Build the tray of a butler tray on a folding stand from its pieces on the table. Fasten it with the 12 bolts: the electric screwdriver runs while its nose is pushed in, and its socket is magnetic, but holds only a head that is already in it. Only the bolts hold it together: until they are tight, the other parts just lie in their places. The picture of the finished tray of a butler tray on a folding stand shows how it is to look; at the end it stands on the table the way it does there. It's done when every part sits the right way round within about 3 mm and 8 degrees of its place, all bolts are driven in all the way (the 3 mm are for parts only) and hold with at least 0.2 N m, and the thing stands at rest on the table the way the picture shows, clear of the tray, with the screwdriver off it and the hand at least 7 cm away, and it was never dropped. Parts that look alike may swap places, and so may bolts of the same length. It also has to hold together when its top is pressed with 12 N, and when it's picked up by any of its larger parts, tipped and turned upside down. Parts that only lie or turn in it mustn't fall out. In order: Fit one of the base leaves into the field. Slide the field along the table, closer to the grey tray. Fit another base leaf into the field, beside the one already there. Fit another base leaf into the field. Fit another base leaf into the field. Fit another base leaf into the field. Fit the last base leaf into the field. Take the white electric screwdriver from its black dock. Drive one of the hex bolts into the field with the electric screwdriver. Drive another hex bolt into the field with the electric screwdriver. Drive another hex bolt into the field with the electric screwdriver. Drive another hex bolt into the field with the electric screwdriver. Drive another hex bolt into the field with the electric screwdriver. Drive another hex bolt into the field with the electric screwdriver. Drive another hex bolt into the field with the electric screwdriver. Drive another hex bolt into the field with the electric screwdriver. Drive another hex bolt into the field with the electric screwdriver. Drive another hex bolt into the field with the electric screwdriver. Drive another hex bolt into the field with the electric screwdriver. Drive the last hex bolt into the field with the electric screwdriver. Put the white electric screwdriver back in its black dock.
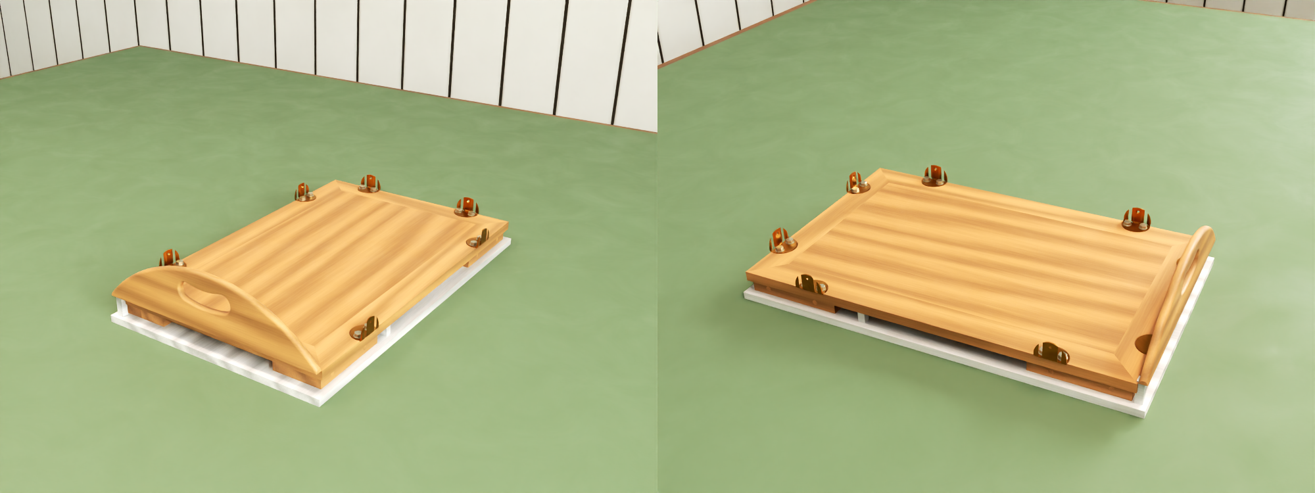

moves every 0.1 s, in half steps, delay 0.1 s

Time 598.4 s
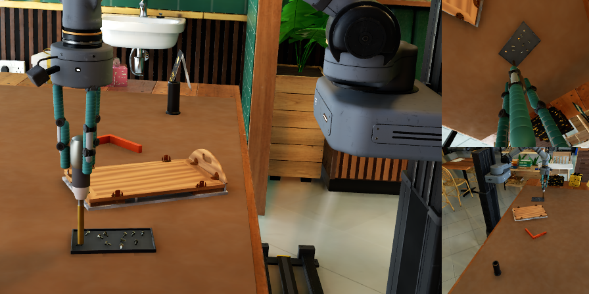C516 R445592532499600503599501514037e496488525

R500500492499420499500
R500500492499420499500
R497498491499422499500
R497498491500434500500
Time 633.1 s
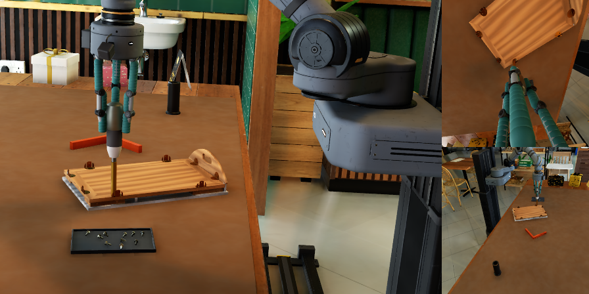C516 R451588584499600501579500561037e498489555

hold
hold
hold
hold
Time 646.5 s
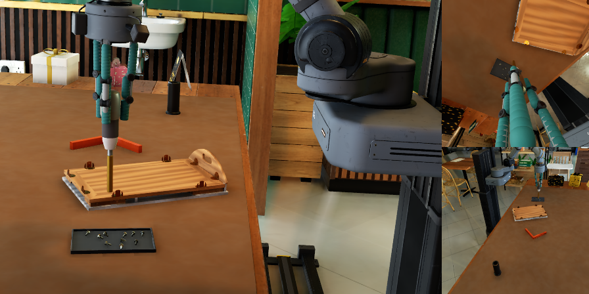C516 R453577559498600500508500600037e504480542

R502510421500432500500
R502516424500434500500
R503520434499440499500
R505518446497448500500
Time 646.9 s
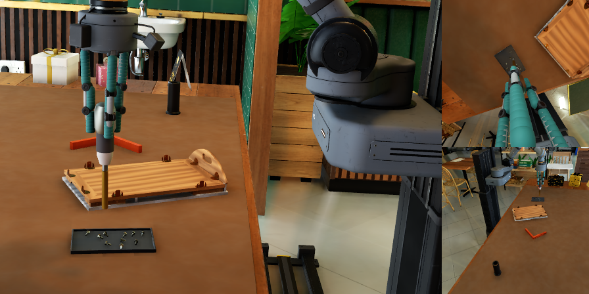C516 R453580543499600499458500591037e506480533

R501516460499464501500
R499512473500478500500
R499506487500488500500
hold
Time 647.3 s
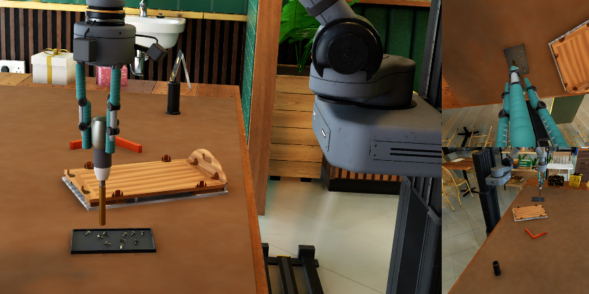C516 R453584535499600499437501578037e505481529

hold
hold
hold
hold
hold
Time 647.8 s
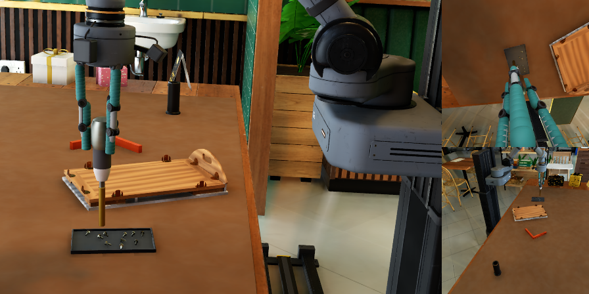C516 R453584535499600498437501577037e505481528

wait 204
R503504500
R507512499
R509520497
R510526499
R506524500
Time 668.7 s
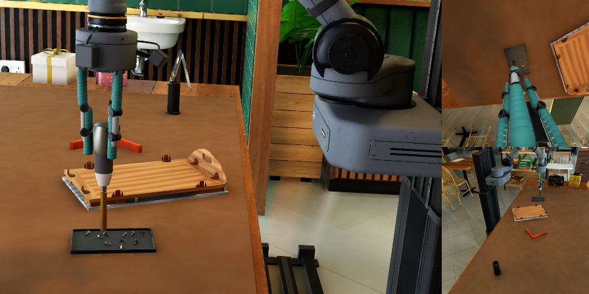C516 R454587535499600498437501577037e505482528

R504518499
R503512497500504500500
R500508497500510500500
R496504498500528500500
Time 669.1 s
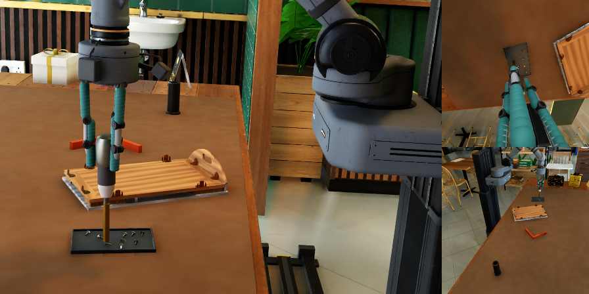C516 R455591534499600498438501578037e503483528

R490500498500548500500
R487500495500564500500
R486502494500574500500
R485502492501578501500
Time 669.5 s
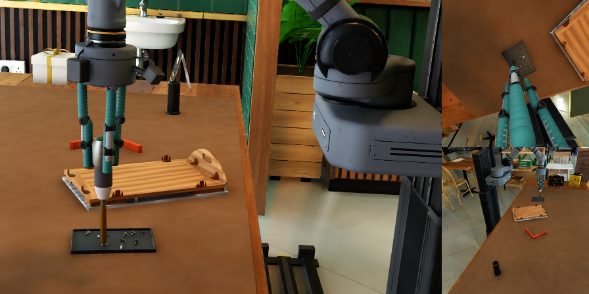C516 R453592534499600499466501594037e502485528

R485502492500580503500e502516490
R486502491499582501500
R487502493499582501500
R486502491500580500500
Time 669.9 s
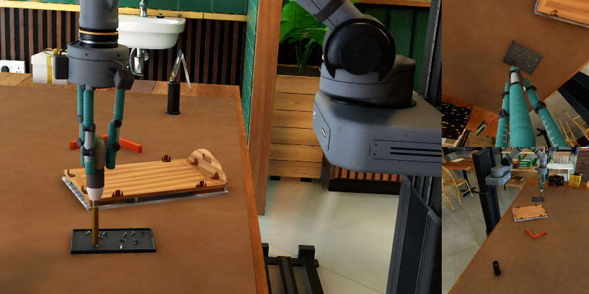C516 R450592532498600500526500597037e502487526

R485502492500580500500
R483502491501582501500
R483502494500580503500
R485502492500572503500
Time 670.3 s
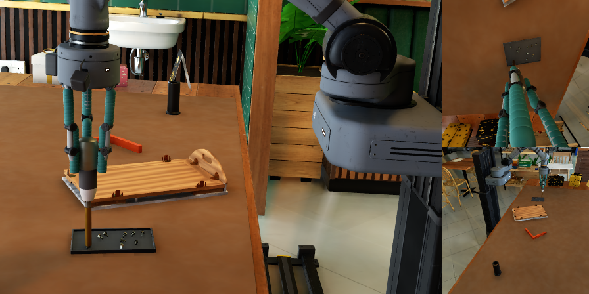C516 R447592531499600502577499564037e499490524

R485502492499562501500
R488502490499544501500
R489500491499524501500
R495500494500510500500
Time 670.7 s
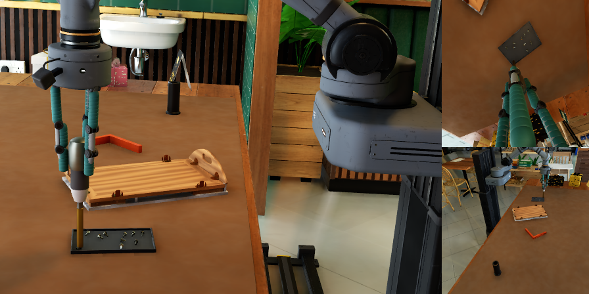C516 R444592529500600502597500523037e498492524

R497498497
R496498498
R497496500
R500494500
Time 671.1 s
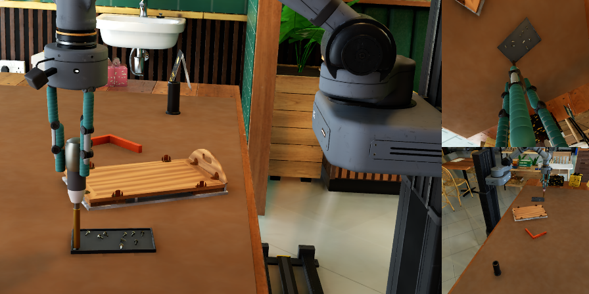C516 R443592528500600502598500519037e497493523

R501490501
R505488506496500504500
R512488513493500507500
R520490525486500511500
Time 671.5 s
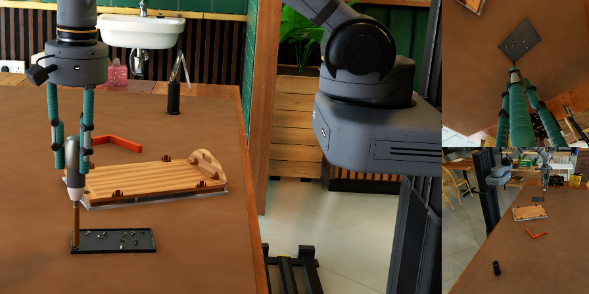C516 R444591528499600501598501519037e498491524

R527496532477500513500e544484541
R530502541474502516500
R533508543473502518500
R533512543473502518500
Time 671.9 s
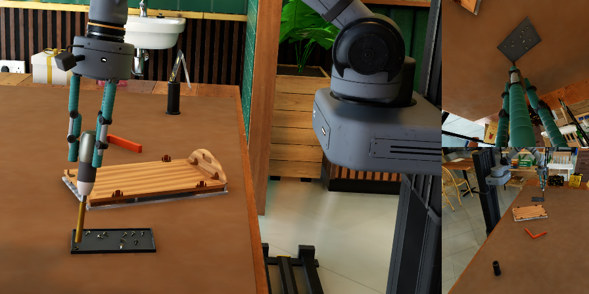C516 R449590535488598486597514517037e507488532

R531514542473502518500
R530516541474500519500
R528520542474500519500
R526524539473500518500
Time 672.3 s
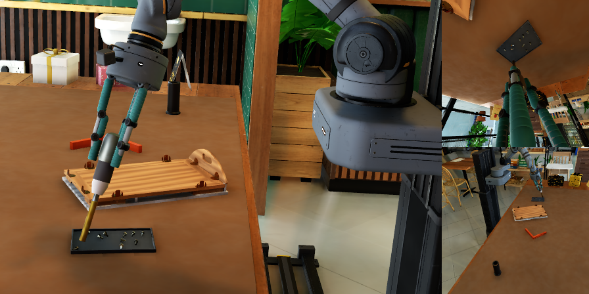C516 R455593544474590466594531511037e514489546

R524526538471500519500
R489490486512500492500
R480476470525500485500
hold
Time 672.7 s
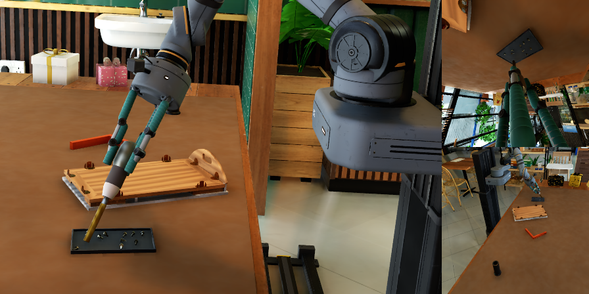C516 R459597550468584456592539506037e515493555

hold
hold
hold
hold
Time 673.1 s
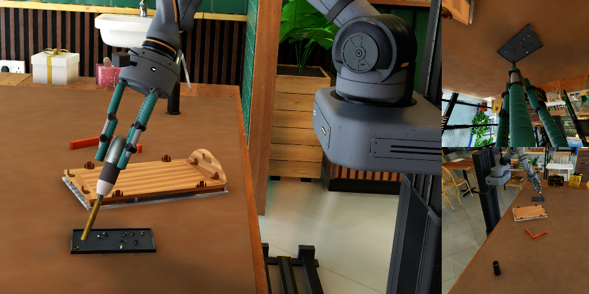C516 R457595547470587461593536509037e515490550

hold
R501498501
hold
hold
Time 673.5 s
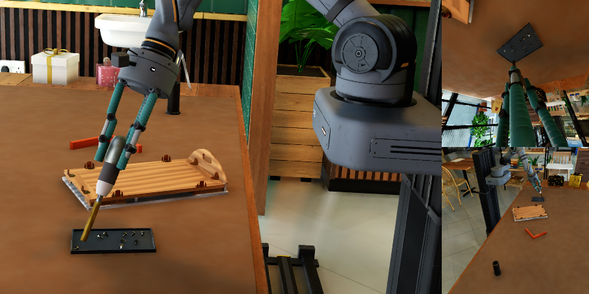C516 R457595546470587461593536510037e514490550

R507506510491500505500
R519518529477500513500
R526526542470502520500
R526528542468502522500
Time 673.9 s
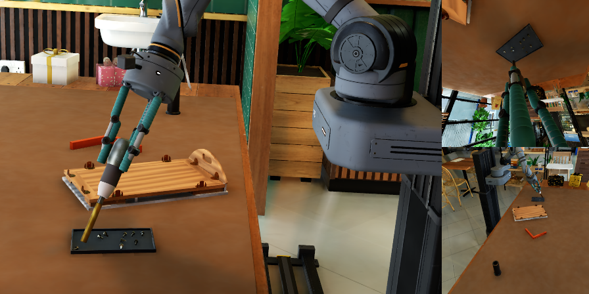C516 R459597549467583455591540507037e515494556

R526532536470500520500e501562592
R524536532471500519500
R520536530473502518500e501572589
R519532529475502518500
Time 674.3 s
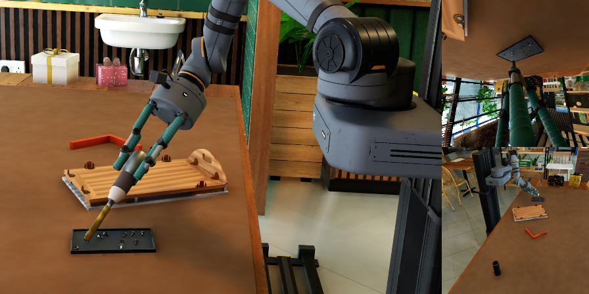C516 R464604557455564438584554495037e516508575

R515530522480502516500
R509524513486502511500
R505514506491500505500
hold
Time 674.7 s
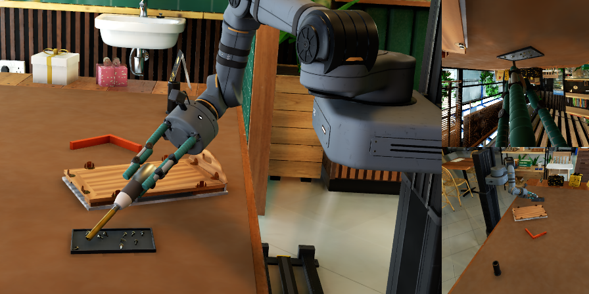C516 R467611562448548430577562485037e517523589

hold
hold
hold
hold
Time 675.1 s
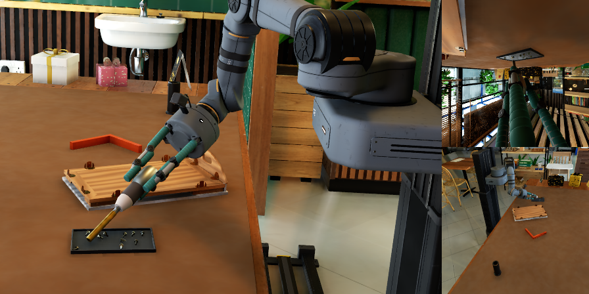C516 R468612562448547429577562484037e517525590

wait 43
R499498499497502497500
R496500496493506490500
R495500491486512480500
R493500490477520470500
R492500488473524465500
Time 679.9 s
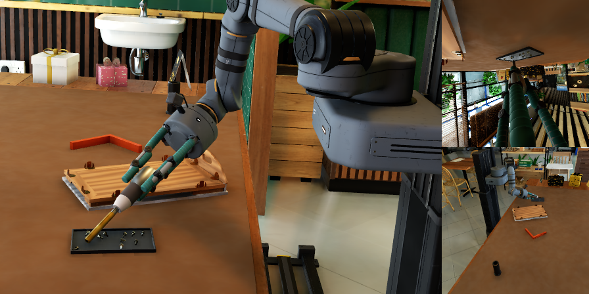C516 R467612561448547429581555478037e516524590

R492500488477520470500
R495502491485514478500
R497504494
R497506497
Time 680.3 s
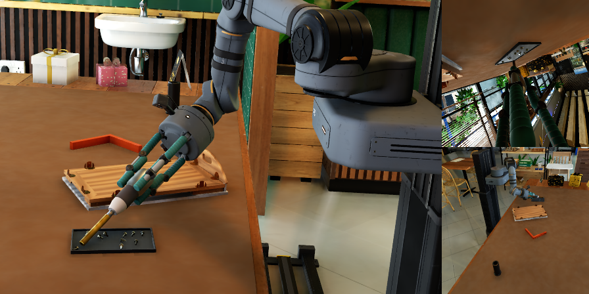C516 R465612558448547429585531458037e514523590

hold
R500502500500500500500
hold
hold
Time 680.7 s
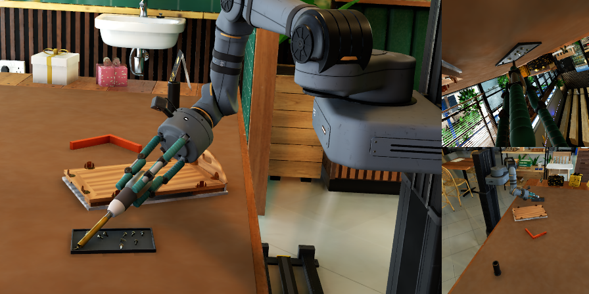C516 R465613558448547429585530457037e513524590

hold
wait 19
R500498497
R497498494
R496498493
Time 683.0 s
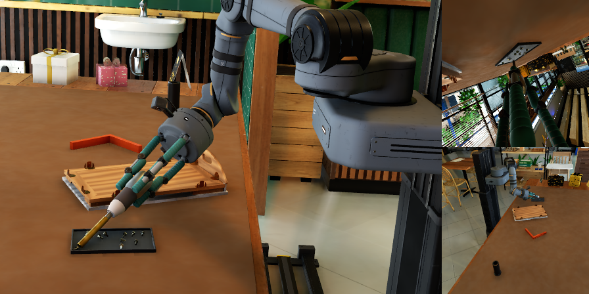C516 R465613557448547429585530457037e514524590

R496498493
R496498496
R496498496
R497500497495504494500
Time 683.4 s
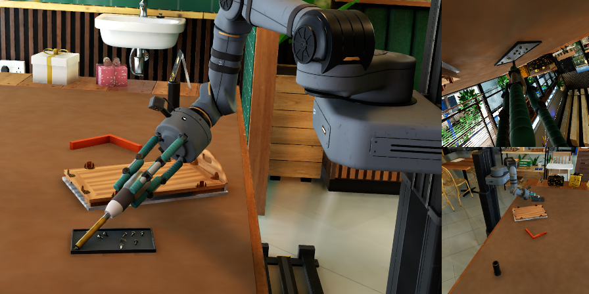C516 R464613556448547429585530457037e513523589

R500500497491508487500
R500500497488510484500
R499498499488508484500
R499498499496502496500
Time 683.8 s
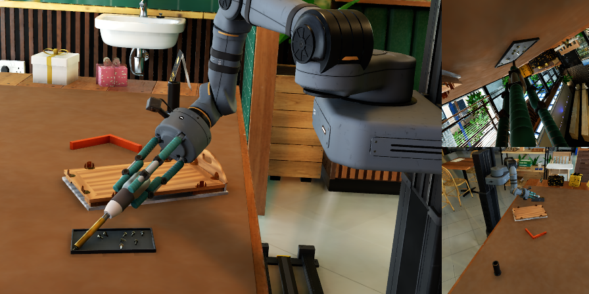C516 R464613556448547429585519450037e512523589

R500500497505494509500
R501500499511490517500
R501500499512488519500
R500500500514486520500
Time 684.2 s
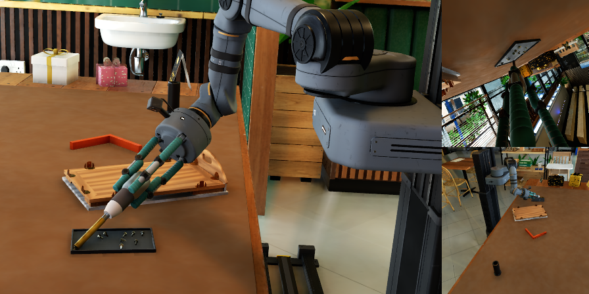C516 R464613556447547429585527455037e512523589

R500500500515486519500
R501500499505494506500
R501500499496504493500
R504498502493506490500
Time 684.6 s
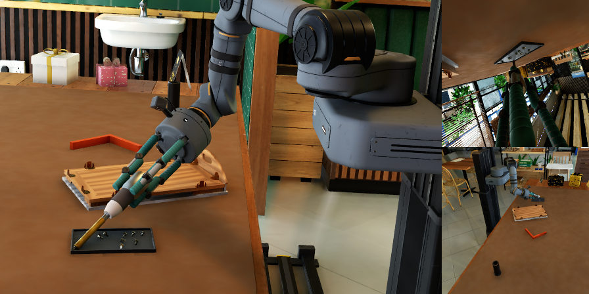C516 R464613556448547429585537462037e513524588

R505496506e504500499
R507492510
R511488514
R512490522
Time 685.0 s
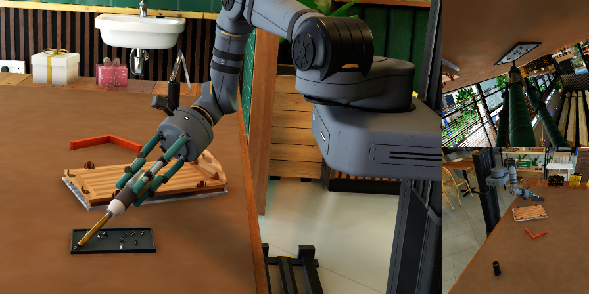C516 R465612557448548429585533459037e514523588

R516498523
R511500517
hold
hold
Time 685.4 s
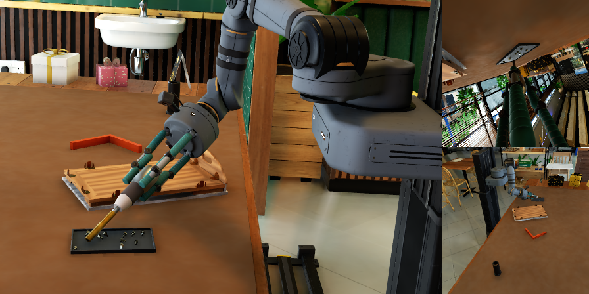C516 R467611561448548429585533459037e516523591

hold
hold
hold
R500498500
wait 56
R493498501500494503500
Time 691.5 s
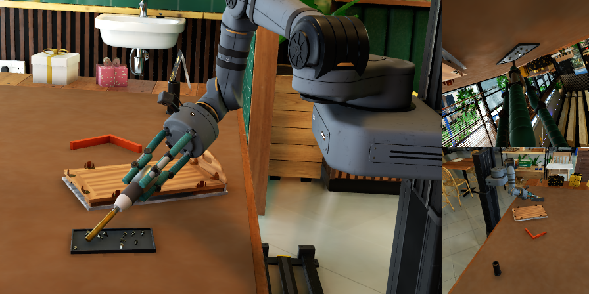C516 R467611561448548429585533459037e516523591

R481500504501486501500
R469500505503478503500
R459500506504472507500
R462502503503476509500
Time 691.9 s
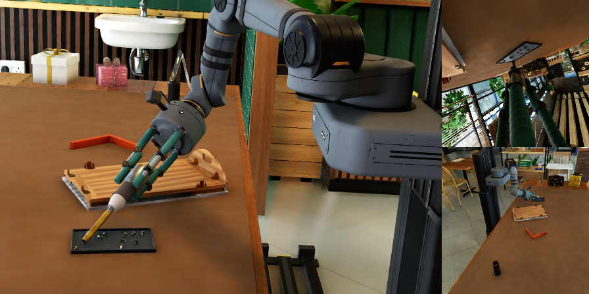C516 R462611562457548424589535471037e510525592

R470504500501482507500
R483506497500490506500
R495508494
hold
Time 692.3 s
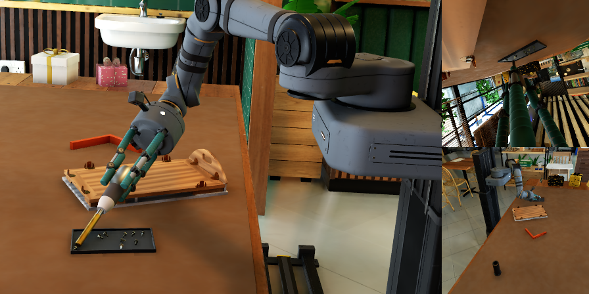C516 R457613562465547419591539483037e501530593

hold
hold
R500500500501500499500
hold
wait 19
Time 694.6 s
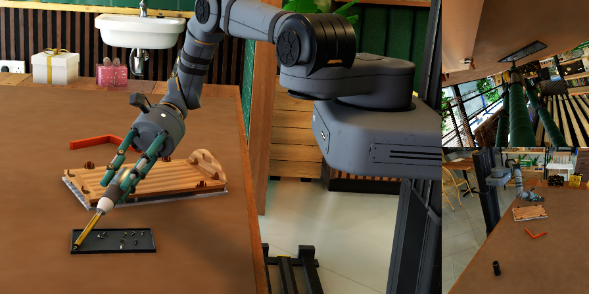C516 R457613561464546419590539482037e502531593

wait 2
R500498497
R502496496
R500498494
R497500494
R497500494
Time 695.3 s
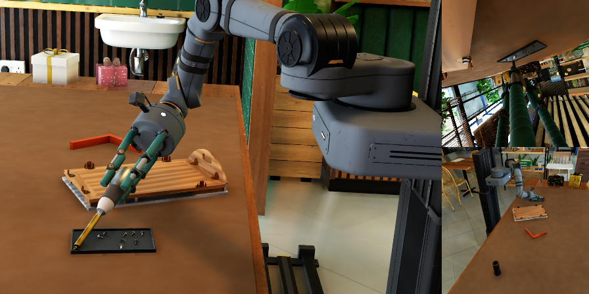C516 R457613561464547419590539482037e502530592

R497500497499502496500
R499498499496506487500
R499498499494510481500
R501500499491510481500
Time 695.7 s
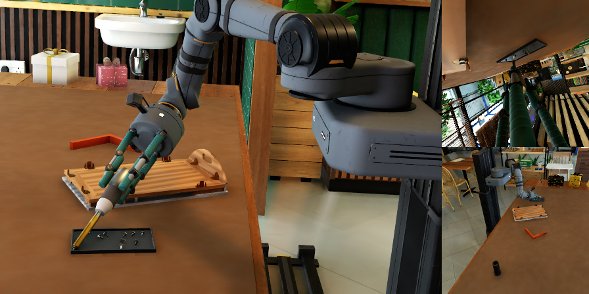C516 R457613560464547419592535480037e501530592

R501500499
R501498499503498506500
R500498497508492517500
R501500499509488522500
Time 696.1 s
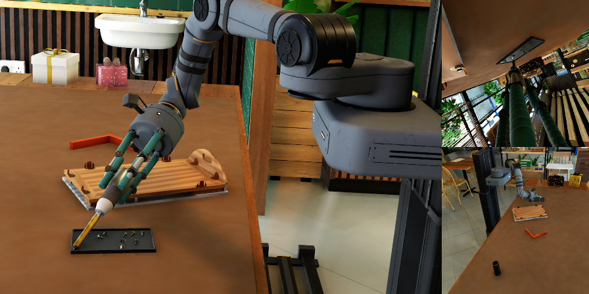C516 R457613560464547419593528476037e501529592

R501500499509486522500
R500500497509486522500
hold
R501500499497502497500
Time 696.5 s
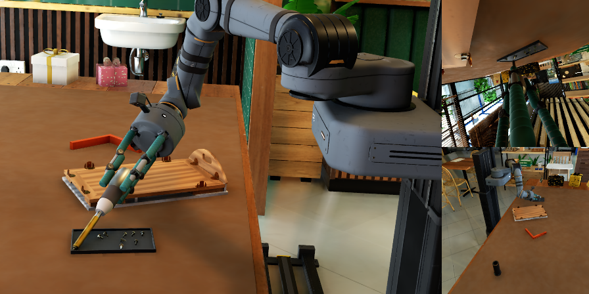C516 R457613560464547420588545486037e502529591

R503498500495504489500
R501494504
R501492510
R501490516e507502504
